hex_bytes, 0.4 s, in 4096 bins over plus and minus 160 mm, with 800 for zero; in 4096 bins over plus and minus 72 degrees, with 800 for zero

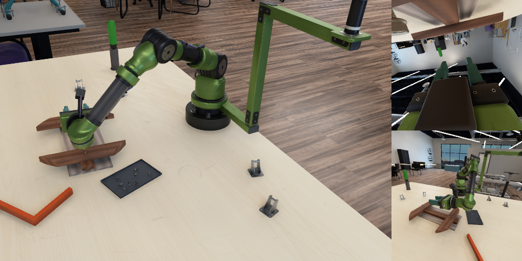R -358 555 975, -35 18 92, -94 0 -35, 46. Camera 674, 2 54 84, 100 -3 0

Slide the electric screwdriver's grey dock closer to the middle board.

7137BEC7C8F9858827540
